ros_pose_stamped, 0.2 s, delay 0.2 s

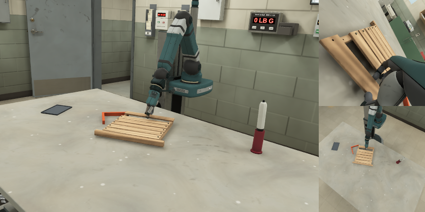R 130 -512 20, -19 -8 -98, 39 -92 -1, 20, tips 16 23 107, 17 71 107, 6 45 63. Base. Camera 977 -1580 501, -57 77 -29, 79 60 6
pose: {position: {x: 0.1304, y: -0.5122, z: 0.0199}, orientation: {x: 0.975, y: 0.198, z: -0.103, w: 0.018}}
gripper: {position: 0.0201}
thumb: {thumb_x: 0.0164, thumb_y: 0.0228, thumb_z: 0.1067}
index: {index_x: 0.0173, index_y: 0.0708, index_z: 0.1073}
middle: {middle_x: 0.0065, middle_y: 0.0449, middle_z: 0.0626}
base: {forward: 0.0000, left: 0.0000, turn_left: 0.000}

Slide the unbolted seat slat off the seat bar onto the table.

pose: {position: {x: 0.1304, y: -0.4786, z: 0.0309}, orientation: {x: 0.974, y: 0.203, z: -0.102, w: 0.019}}
gripper: {position: 0.0050}
thumb: {thumb_x: 0.0172, thumb_y: 0.0337, thumb_z: 0.1032}
index: {index_x: 0.0188, index_y: 0.0609, index_z: 0.1033}
middle: {middle_x: 0.0065, middle_y: 0.0449, middle_z: 0.0625}
